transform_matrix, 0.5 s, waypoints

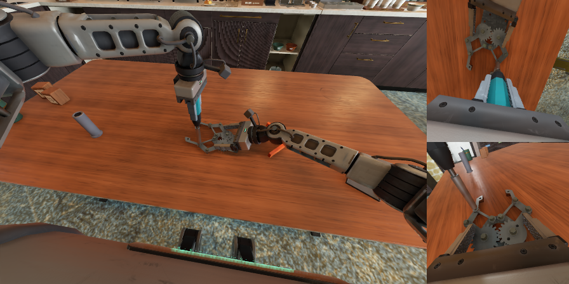R 494 26 793, 21 87 -45, 97 -24 0, 103. L 453 114 941, 0 0 -100, -99 13 0, 30. Base. Head 8 52. Camera 112 10 1240, 61 8 -79, 14 -99 0
right matrix: 0.105 0.972 0.210 0.494 0.437 -0.235 0.868 0.026 0.893 0.001 -0.450 0.793; gripper: 0.103
left matrix: -0.126 -0.992 -0.001 0.453 -0.992 0.126 -0.003 0.114 0.003 0.000 -1.000 0.941; gripper: 0.030
base: 0.000 0.000 0.000
head: 0.138 0.909

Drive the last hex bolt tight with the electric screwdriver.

right matrix: 0.117 0.973 0.200 0.491 0.473 -0.231 0.850 0.023 0.873 -0.005 -0.487 0.774
left matrix: -0.126 -0.992 0.001 0.454 -0.992 0.126 0.001 0.114 -0.001 -0.001 -1.000 0.937; gripper: 0.020
head: 0.138 0.907
